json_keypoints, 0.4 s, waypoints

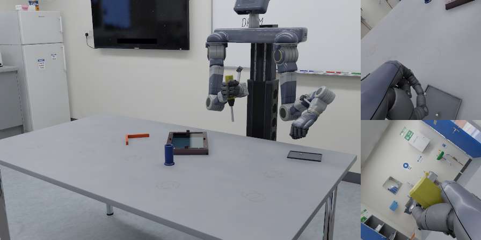R 547 165 341, 64 76 15, 75 -65 9, 0, tips 37 65 102, 20 35 71, 6 33 71, -9 29 68, -21 29 65. L 351 389 80, -7 -11 -99, -90 44 2, 0, tips 17 -39 106, 19 -52 108, 7 -45 63, -10 -43 56, -22 -42 51. Base. Camera 1998 937 602, -78 -58 -24, -59 81 -2
{"right": {"points": [470.3, 74.0, 323.2, 539.3, 171.3, 339.8, 554.4, 158.2, 341.5], "thumb": [36.6, 65.1, 102.2], "index": [19.7, 35.3, 71.0], "middle": [5.5, 33.5, 71.0], "ring": [-8.7, 29.0, 67.6], "little": [-20.6, 28.8, 64.9]}, "left": {"points": [359.9, 401.9, 198.6, 342.1, 393.0, 79.8, 360.0, 384.2, 79.5], "thumb": [17.5, -39.0, 106.0], "index": [19.1, -51.7, 107.8], "middle": [6.6, -44.7, 62.9], "ring": [-10.2, -43.1, 56.0], "little": [-21.8, -41.9, 51.1]}, "base": [0.0, 0.0, 0.000]}

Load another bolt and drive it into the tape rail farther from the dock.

{"right": {"points": [470.9, 74.8, 324.2, 540.0, 172.3, 339.7, 555.0, 159.2, 341.4], "thumb": [33.7, 72.3, 97.9], "index": [21.7, 45.3, 54.1], "middle": [5.2, 45.5, 57.0], "ring": [-10.0, 43.1, 51.9], "little": [-22.6, 39.8, 44.9]}, "left": {"points": [406.3, 372.6, 212.9, 381.3, 322.2, 106.4, 400.3, 315.7, 106.9], "thumb": [18.7, -43.9, 103.7], "index": [20.4, -47.2, 105.3], "middle": [6.6, -44.7, 62.8], "ring": [-10.3, -43.4, 55.9], "little": [-21.4, -41.9, 51.2]}}
